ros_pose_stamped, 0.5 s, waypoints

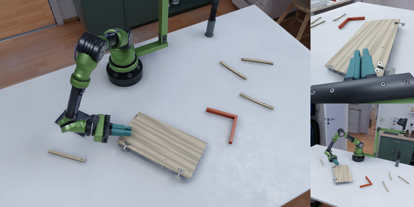R 341 -125 73, 41 87 -28, 91 -42 0, 6. Camera 854 -260 967, -53 26 -81, 45 90 0
pose: {position: {x: 0.3415, y: -0.1250, z: 0.0726}, orientation: {x: -0.674, y: -0.429, z: -0.507, w: 0.323}}
gripper: {position: 0.0061}

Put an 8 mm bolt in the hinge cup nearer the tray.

pose: {position: {x: 0.3555, y: -0.1319, z: 0.0697}, orientation: {x: -0.672, y: -0.428, z: -0.510, w: 0.325}}
gripper: {position: 0.0003}
